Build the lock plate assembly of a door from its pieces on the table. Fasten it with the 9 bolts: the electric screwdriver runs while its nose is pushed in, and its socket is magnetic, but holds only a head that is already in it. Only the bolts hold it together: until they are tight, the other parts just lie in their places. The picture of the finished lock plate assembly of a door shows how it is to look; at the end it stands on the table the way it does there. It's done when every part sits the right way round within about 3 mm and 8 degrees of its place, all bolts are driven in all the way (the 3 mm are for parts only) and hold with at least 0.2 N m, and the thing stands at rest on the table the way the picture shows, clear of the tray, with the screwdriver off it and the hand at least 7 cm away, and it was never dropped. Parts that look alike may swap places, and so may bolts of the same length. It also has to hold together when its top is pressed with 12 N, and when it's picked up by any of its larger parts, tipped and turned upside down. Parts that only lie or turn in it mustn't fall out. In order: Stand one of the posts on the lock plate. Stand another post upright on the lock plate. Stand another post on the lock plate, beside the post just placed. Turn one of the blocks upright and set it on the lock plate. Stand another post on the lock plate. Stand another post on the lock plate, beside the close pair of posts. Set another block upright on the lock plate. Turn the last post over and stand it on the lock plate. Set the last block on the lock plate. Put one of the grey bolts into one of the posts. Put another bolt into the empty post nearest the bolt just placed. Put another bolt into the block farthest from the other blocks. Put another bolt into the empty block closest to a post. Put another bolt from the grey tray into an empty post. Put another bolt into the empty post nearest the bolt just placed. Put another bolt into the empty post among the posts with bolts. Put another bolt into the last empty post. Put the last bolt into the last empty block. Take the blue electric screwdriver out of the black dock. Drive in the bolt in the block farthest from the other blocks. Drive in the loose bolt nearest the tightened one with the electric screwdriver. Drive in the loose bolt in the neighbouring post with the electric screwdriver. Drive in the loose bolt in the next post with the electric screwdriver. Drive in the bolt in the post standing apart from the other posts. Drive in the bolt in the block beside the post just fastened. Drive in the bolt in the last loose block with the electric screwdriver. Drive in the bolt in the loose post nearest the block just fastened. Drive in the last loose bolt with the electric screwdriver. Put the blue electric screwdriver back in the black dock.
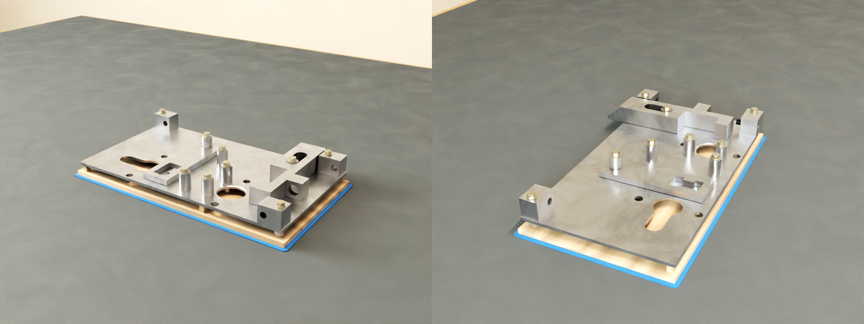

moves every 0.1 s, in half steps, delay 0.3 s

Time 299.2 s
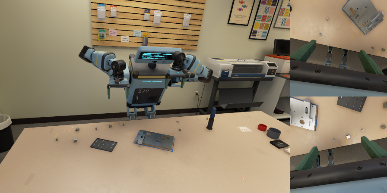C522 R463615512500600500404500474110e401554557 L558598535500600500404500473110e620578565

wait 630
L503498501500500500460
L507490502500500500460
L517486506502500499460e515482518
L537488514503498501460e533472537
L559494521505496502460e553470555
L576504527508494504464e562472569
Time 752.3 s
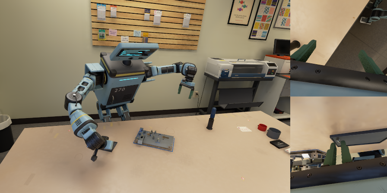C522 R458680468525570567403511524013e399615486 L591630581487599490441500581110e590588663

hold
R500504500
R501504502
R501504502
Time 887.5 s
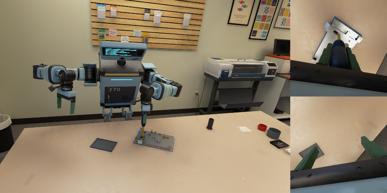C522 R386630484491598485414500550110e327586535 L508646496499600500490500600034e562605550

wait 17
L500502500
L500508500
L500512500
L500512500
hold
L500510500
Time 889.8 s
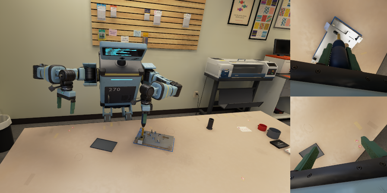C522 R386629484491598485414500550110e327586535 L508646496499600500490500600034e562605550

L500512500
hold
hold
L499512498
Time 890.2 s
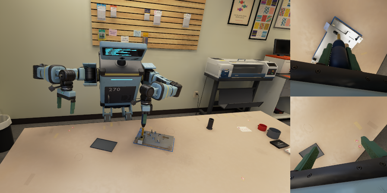C522 R386629484491598485414500550110e327586535 L508647496499600500490500600034e562605550

hold
hold
L500510500
hold
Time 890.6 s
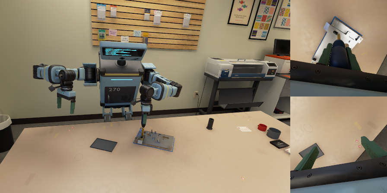C522 R386629484491598485414500550110e327586535 L508647496499600500490500600034e562606550

hold
hold
Le498524501
hold
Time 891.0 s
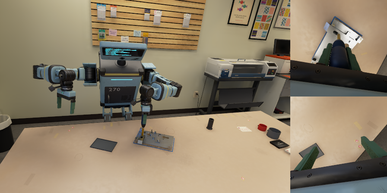C522 R386629484491598485414500550110e327586535 L508647496499600500490500600034e562606550

hold
hold
L500512500
hold
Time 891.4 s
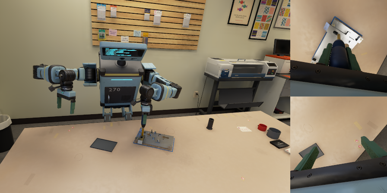C522 R386630484491598485414500550110e327586535 L508648496499600500490500600034e562608550

hold
L500510500
L499512498
hold
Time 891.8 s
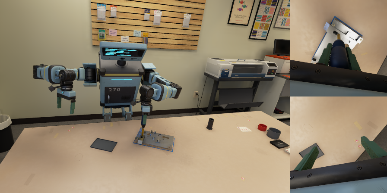C522 R386629484491598485414500550110e327586535 L508648496499600500490500600034e562608550

hold
L500510500
L500512500
hold
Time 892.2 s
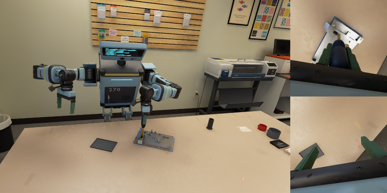C522 R386629484491598485414500550110e327586535 L508648496499600500490500600034e561608550

hold
hold
L500512500
hold
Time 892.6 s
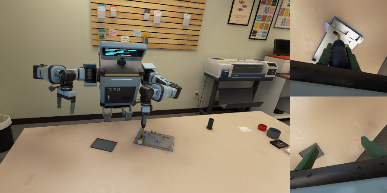C522 R386629484491598485414500550110e327586535 L508648496499600500490500600034e562609550

hold
hold
L500512500
hold
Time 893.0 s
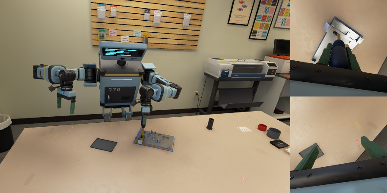C522 R386629484491598485414500550110e327586535 L508649496499600499490500599034e562609550

hold
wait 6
Le494534502
hold
hold
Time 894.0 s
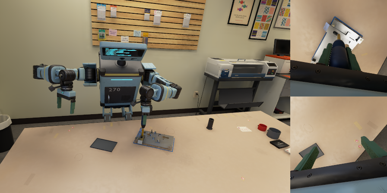C522 R386629484491598485414500550110e327586535 L508649496499600499490501600034e562609550

hold
hold
hold
hold
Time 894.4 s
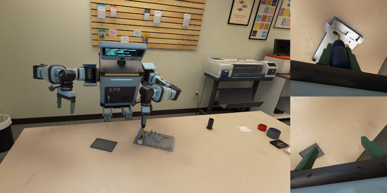C522 R386629484491598485414500550110e327586535 L508649496499600499490501600034e561612550

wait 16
L500506500
L500496500e503488501
L494478496e500466496
L485454489e493442488
L472442476e475438479
L462454467
L462480467
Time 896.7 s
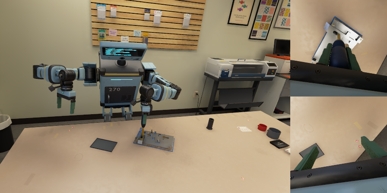C522 R386629484491598485414500550110e327586535 L508647496500600500490500600034e561609550

L474504478
L487506488
hold
hold
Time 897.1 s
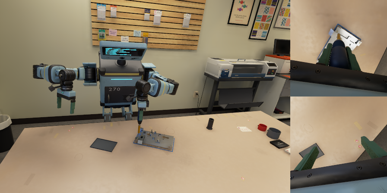C522 R386630484491598485414500550110e327586535 L501638490499600500490500600034e553600544

L500500500
L500500500
hold
hold
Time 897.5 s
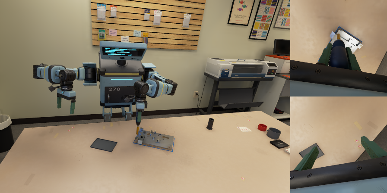C522 R386629484491598485414500550110e327586535 L499639488499600499490500600034e551600543

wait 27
L504498500
L508498499
L508502499
L503508501
L501512502
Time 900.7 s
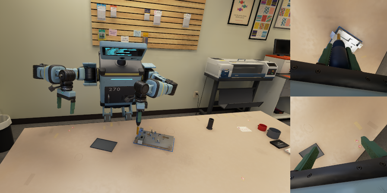C522 R386630484491598485414500550110e327586535 L500639488499600499490500600034e552600544

L503510501
L502508499
L502508499
L500508500
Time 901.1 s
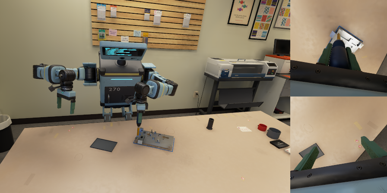C522 R386630484491598485414500550110e327586535 L500641488499600500490500600034e552601544

L498508501
L498508501
hold
L500502500
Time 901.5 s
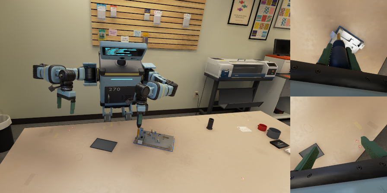C522 R386630484491598485414500550110e327586535 L501644488499600499490500600034e553602544

hold
hold
hold
hold
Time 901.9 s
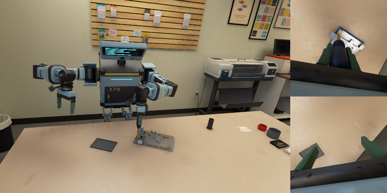C522 R386630484491598485414500550110e327586535 L500645488499600499490500600034e553603544

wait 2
L501500502
hold
L501500502
L501500502
L501502502
L501502502
